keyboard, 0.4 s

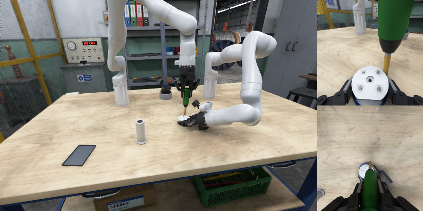R 137 254 720, 3 100 0, 99 -3 16, 29. L 134 398 696, -64 42 65, 71 0 70, 65. Camera 415, -1 40 92, 100 2 0

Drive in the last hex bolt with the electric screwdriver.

R> a2 w4 x29 L> x5
